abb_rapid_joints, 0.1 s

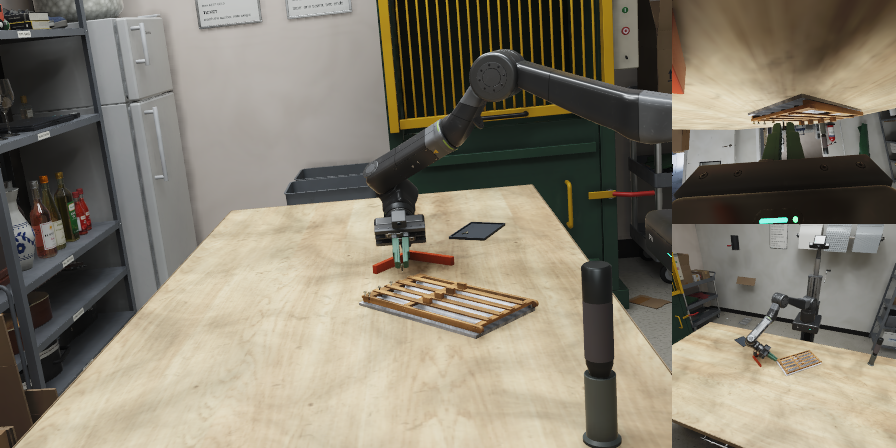R joints 23 80 38 53 94 54, 677 -114 811, 0 87 -48, -100 0 0, 6. Torso joints 479. Base. Camera 612 1558 1312, 11 -97 -24, -99 -9 -11
MoveAbsJ [23.3,80.4,37.5,53.3,94.4,54.3], vmax, fine, tool0;
g_MoveTo 6.3;
Set_torso [478.5];
Set_base [0.0,0.0,0.0];

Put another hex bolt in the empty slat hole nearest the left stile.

MoveAbsJ [22.9,80.1,38.2,53.4,93.9,54.2], vmax, fine, tool0;
g_MoveTo 5.3;
Set_base [0.0,0.3,0.0];
